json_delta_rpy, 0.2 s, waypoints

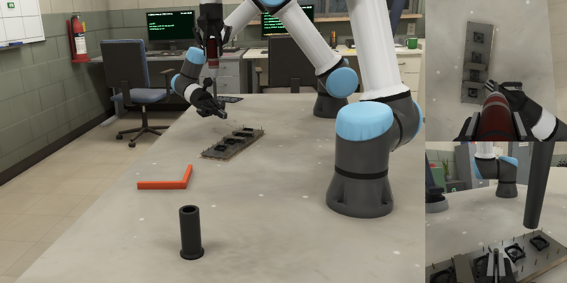R 466 -64 94, -70 66 -27, 69 73 0, 2. L 480 -41 318, 0 -1 -100, 98 -18 0, 36. Camera 209 1367 463, 19 -93 -31, -98 -19 -5

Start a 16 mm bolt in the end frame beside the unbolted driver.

{"right": {"position": {"x": 27.2, "y": 7.2, "z": 10.0}, "rotation": {"roll": 6.0, "pitch": 6.5, "yaw": -0.9}, "grip": 0.01}, "left": {"position": {"x": 0.0, "y": 0.3, "z": 2.0}, "rotation": {"roll": 0.2, "pitch": 0.2, "yaw": 0.4}, "grip": 0.31}}
